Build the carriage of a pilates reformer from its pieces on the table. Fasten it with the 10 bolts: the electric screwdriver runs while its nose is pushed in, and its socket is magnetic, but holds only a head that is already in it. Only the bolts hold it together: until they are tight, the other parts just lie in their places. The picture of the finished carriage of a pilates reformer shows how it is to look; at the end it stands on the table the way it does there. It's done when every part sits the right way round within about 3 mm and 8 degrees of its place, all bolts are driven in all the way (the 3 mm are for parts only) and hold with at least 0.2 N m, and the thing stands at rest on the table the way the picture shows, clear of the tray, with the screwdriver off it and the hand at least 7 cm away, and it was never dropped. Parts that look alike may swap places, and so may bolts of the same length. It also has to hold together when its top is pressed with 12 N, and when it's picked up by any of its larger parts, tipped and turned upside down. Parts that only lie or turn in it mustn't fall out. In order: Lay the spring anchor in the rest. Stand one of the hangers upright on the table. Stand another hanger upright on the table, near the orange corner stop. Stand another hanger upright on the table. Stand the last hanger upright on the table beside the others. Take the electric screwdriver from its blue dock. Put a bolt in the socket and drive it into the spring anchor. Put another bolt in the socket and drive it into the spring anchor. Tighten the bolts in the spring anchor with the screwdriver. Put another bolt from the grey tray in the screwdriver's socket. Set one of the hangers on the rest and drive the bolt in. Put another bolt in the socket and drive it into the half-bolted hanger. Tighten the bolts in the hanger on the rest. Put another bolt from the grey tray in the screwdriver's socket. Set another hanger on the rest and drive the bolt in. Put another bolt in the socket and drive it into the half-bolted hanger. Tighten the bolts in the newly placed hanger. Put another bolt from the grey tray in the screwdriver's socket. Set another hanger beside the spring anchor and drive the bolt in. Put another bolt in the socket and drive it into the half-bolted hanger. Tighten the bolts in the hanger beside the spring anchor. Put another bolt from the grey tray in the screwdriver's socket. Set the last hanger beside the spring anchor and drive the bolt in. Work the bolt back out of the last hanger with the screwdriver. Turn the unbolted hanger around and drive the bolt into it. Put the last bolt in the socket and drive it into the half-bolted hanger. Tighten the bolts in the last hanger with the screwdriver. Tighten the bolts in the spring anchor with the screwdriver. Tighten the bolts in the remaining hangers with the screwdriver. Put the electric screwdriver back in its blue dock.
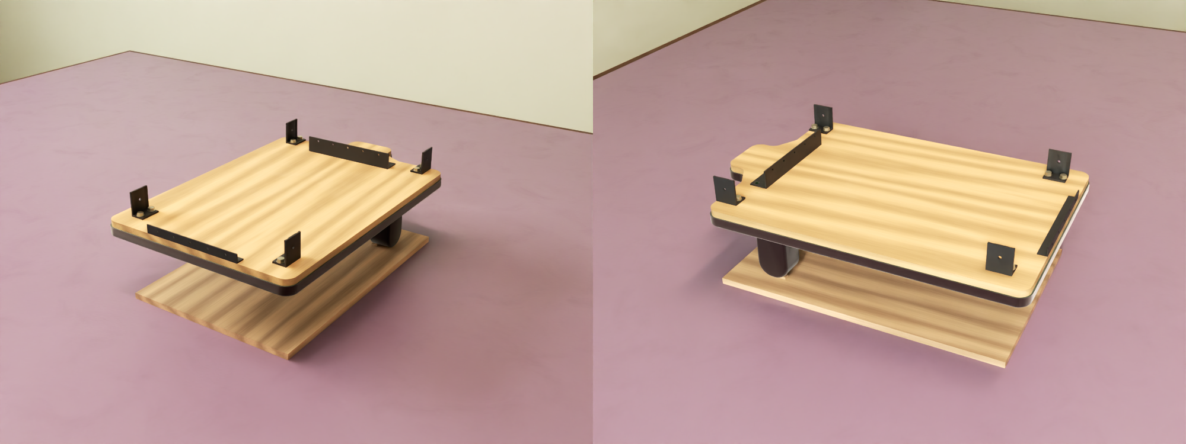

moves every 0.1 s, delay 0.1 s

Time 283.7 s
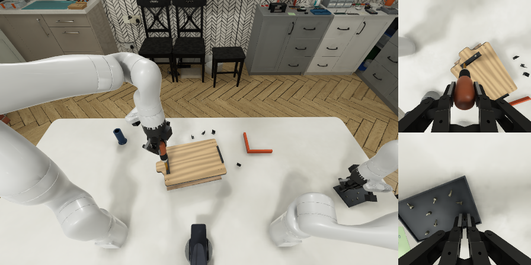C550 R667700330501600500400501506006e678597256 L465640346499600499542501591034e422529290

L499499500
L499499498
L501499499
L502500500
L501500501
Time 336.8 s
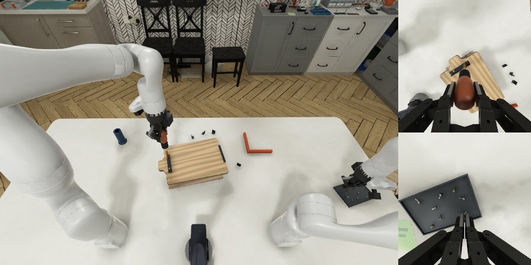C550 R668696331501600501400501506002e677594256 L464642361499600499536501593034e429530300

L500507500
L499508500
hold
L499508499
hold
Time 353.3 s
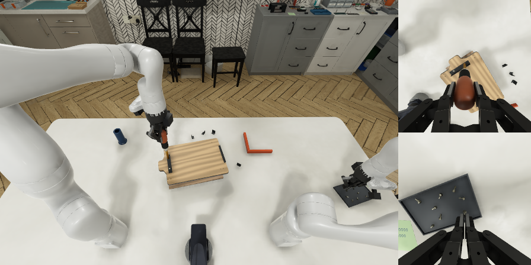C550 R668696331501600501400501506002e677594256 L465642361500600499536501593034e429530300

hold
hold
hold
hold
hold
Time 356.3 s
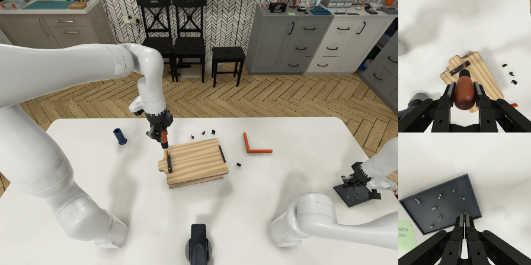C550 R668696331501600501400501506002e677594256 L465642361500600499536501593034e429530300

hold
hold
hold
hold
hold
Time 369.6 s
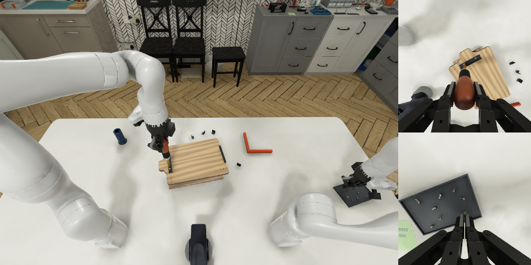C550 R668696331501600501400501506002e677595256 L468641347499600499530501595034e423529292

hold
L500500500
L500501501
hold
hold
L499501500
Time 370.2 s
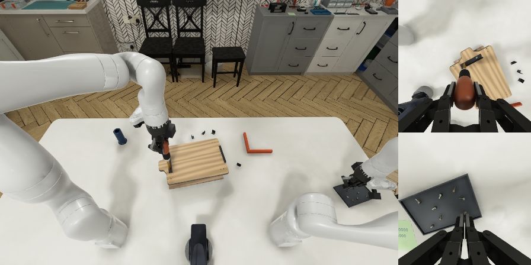C550 R668696331501600501400501506002e677594256 L468641347500600499530501595034e423529292

hold
hold
L500503500
L500507500
L499508500
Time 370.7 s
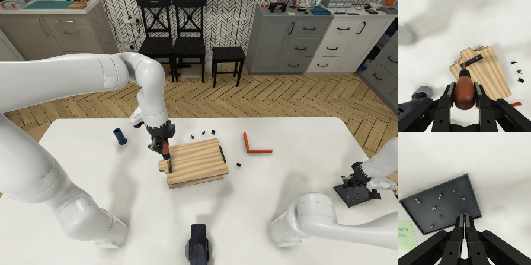C550 R668696331501600501400501506002e677594256 L468641347500600499530501596034e423529292

hold
L500503500
L502501499
L500500499
L500500501
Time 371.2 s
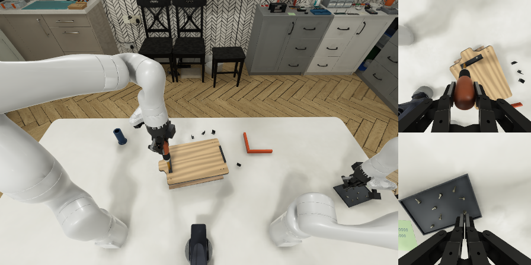C550 R668696331501600501400501506002e677594256 L468642347499600499529501596034e423529292

hold
hold
hold
hold
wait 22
L500505500
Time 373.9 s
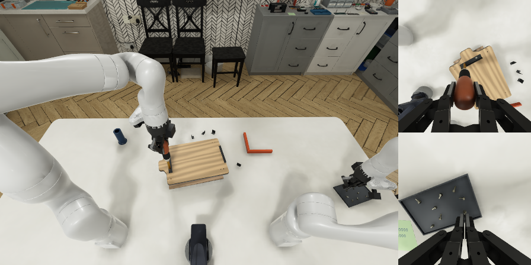C550 R668696331501600501400501506002e677594256 L468641347500600499530501596034e423529292

L500508500
hold
L499504499
L500502499
L500500499
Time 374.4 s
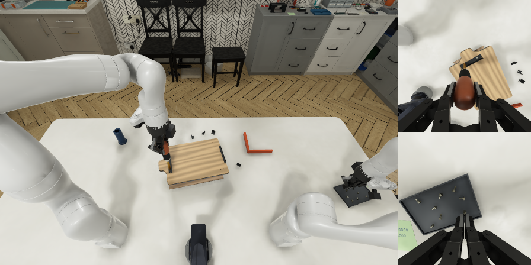C550 R668696331501600501400501506002e677594256 L468642347499600499530501596034e424529293

L500499499
L500499499
L500498500
hold
hold
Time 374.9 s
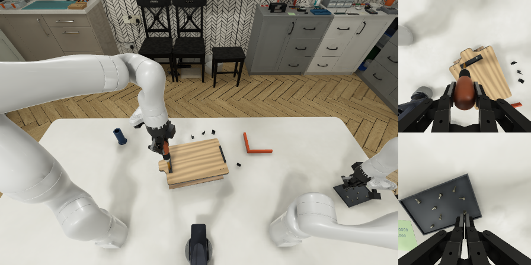C550 R668696331501600501400501506002e677594256 L468642347500600499530501596034e423529292

L500499500
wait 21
L500502500
L500505500
L500507499
hold
L500503499
L499500499
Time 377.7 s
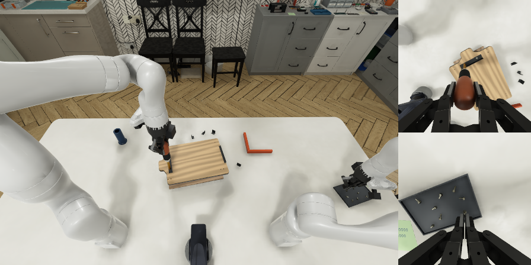C550 R668696331501600501400501506002e677594256 L468643347499600499528501596034e424529293

L499498499
L500498499
L500497500
L500498500
hold
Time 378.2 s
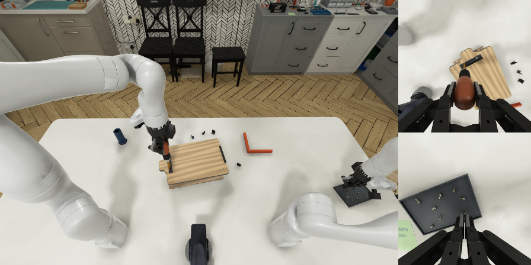C550 R668696331501600501400501506002e677594256 L468642347500600500530500596034e423529292

hold
hold
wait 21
L500499500499499500500
L501499500499497500500
L501498500499495500500
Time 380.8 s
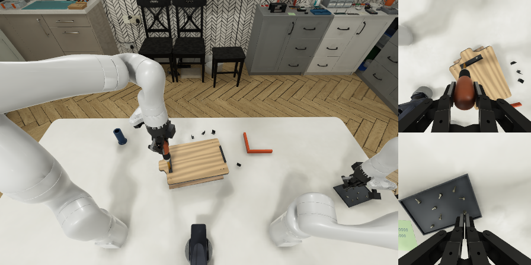C550 R668696331501600501400501506002e677594256 L468642347500600499530501596034e423529292

L501497499500495500500
L501496499500499500500
L500495500499503500500
L500496500499502500500
L499497500500497500500
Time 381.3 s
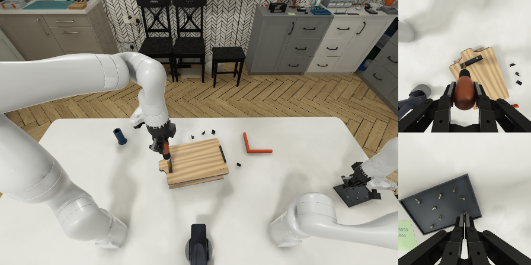C550 R668696331501600501400501506002e677594256 L468641347499600499526501597034e423529292

hold
L500498500500498500500
hold
hold
hold
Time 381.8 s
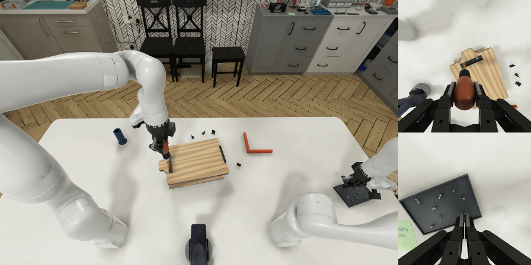C550 R668696331501600501400501506002e677594256 L468640347499600499523501597034e423529292

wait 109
R500497500 L500497500
R500489500 L500490500
R495482501498501501500 L501482501
R480480504494503503500 L501477501
R464483507490504505500 L506475501500502500500
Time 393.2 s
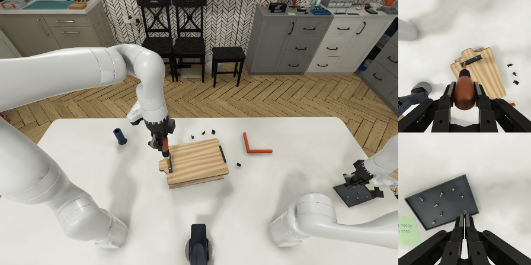C550 R666690331499600499400500508002e675591256 L468635347499600499523501597034e422529291

R453487508486506506500e503483554 L517477502500506500500
R446490509484507507500 L530480502500509500500
R444490511484507507500 L541484502500512500500
R445490512484507507500 L548485502500514500500
R444490511484508508500e499504561 L551488503500514500500
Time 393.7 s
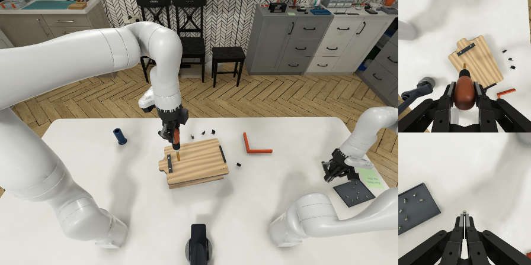C550 R640684337488596475402493520002e675582284 L482624348500600499537501593034e426529294

R443490510484508508500 L550489503500514500500e533507519
R444492510484508508500 L550489503500514500500
R444493510484507508500 L550488503500514499500
R444493509484507508500 L550488503500514499500
R444491508484508508500 L550489504500514500500
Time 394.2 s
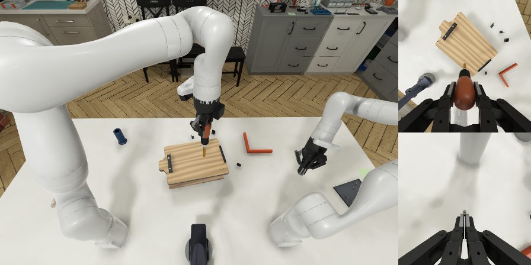C550 R614679342473585454407489534002e673585315 L506619349499600499558501582034e443533305

R445490509484508508500 L551490503500514500500
R445489511485508508500 L550491502500514499500
R445490510485508508500 L547492501501513499500
R445490510485508508500 L540498501500511499500
R446491511484508508500 L524508501500506499500
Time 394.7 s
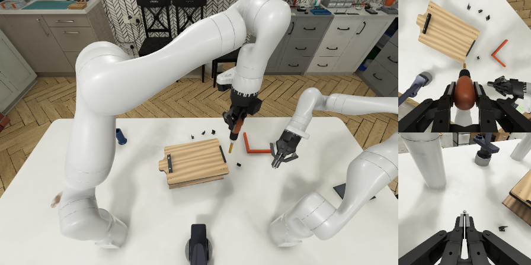C550 R582673348454562437415489551002e666594339 L535613351499600500578501562034e465544315

R446491512484508507500 L508512502
R446490512485508507500 L501508500
R446490511485508508500
R448491511485508508500 L499498500500500500500
R454491509487507507500
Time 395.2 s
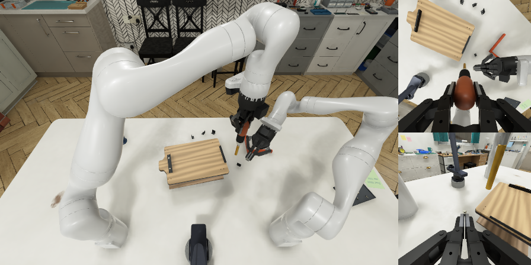C550 R553668354439536430424496564002e656609358 L539617351500600500580500560034e469547316

R467490507492505504500
R481490504495504502500
hold
R499498500500501501500
hold
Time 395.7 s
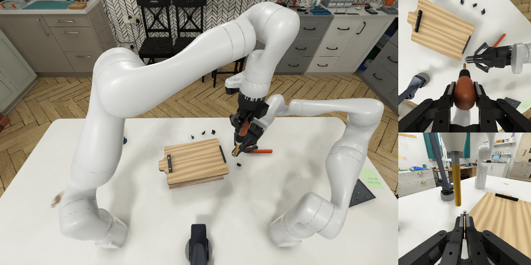C550 R541665357433524430428500569002e651616365 L538617351499600500580501560034e470547316

R500500500
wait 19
L499500502
L498502506
L497504508
L498505506
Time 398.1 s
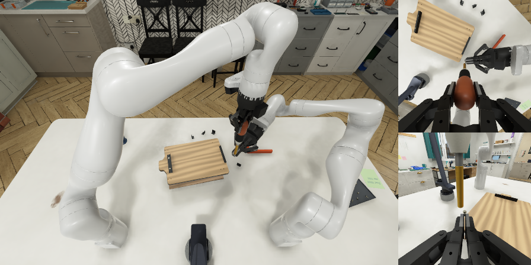C550 R541664357432524430428499570002e652616365 L538618352499600500580501560034e469547317

L499504503500505500500
L500503501501515500500
L500502500500521500500
R500499500 L501500499500523500500
L502500500500523500500
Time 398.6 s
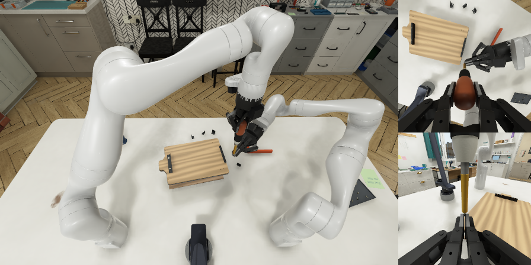C550 R541665357432524430428499570002e652616365 L537620354499600500591501540034e469547318

L502501501500523500500
L501501502499523499500
L500500501499523499500
L500500499500523499500
L500500499501523499500
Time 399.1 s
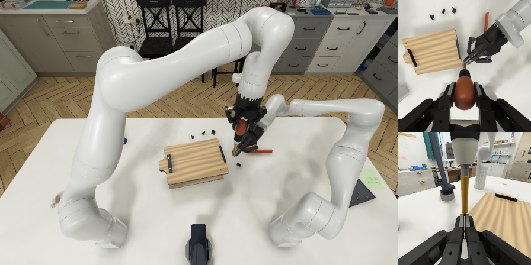C550 R541664357432524430428499570002e652616365 L538620354499600500600501498034e468548321

L500500500500523500500
L501500500499524500500
L501500500500523500500
L501500500500523499500
L501500500500523499500
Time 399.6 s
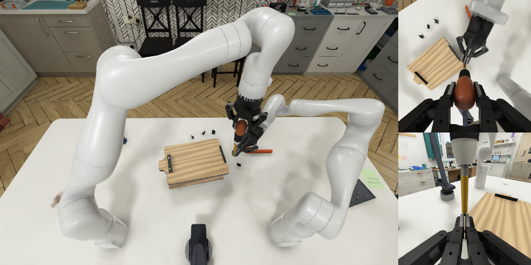C550 R541664357432525430428499569002e652616365 L538620354499600501590501456034e468548322

L501500500499523499500
L501500499500523499500
L501500499500523499500
L500500500500515499500
L500500500499502499500
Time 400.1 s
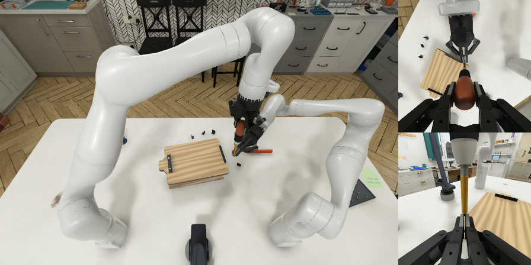C550 R541664357432525430428499569002e652616365 L539620355500600501564501423034e467548324

L501500500500494499500
L501500499
hold
hold
hold
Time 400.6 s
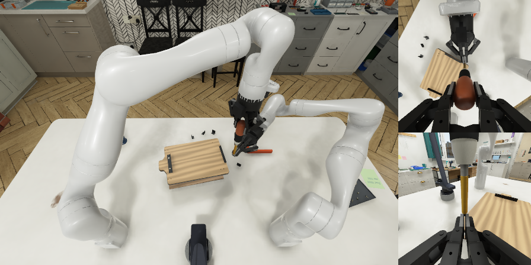C550 R541664357433525430428499569002e652616365 L539620355500600501567501425034e466548324

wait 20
R500500500500500500514
R500500500500500500507
hold
hold
R501500502 L500496500
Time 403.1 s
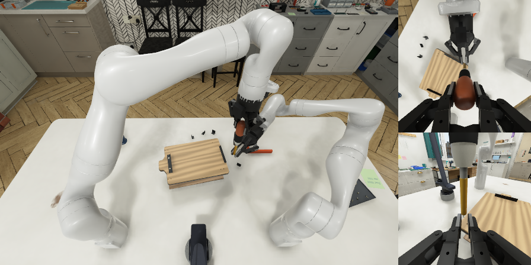C550 R541664357432525430428499569013e652616365 L539621355500600501567500426034e466548324

R507499507 L498491500
R512498511500502498500 L492486500
R513502511501508490500 L478488500
R510507509502514483500e511461478 L463496501
R506510506503517478500 L453500502
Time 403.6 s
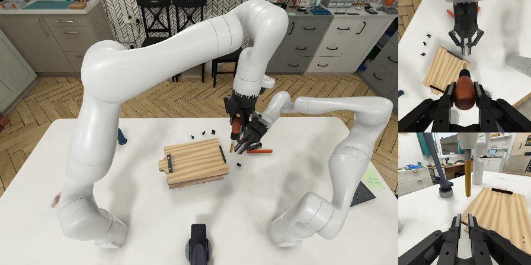C550 R545665361430532436434505575013e653612362 L532616354500600501567501425034e462546323

R504512503503519476500 L448499502
R504512502503520476500 L446497502
R506514502503520476500 L446498502
R505512501504520475500 L447499501499500501500
R505512501504520475500 L447499501
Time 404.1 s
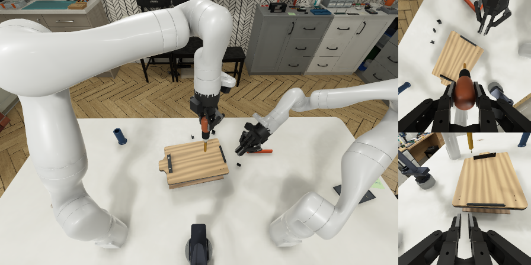C550 R548671362433564462469523592013e651582348 L505617356501600501567500425034e439534314

R504511501504519475500 L448500502
R504511501504519476500 L448501503
R504510501504518477500 L451501502
R505509500503516479500 L455499501
R504507500503514482500 L466499501
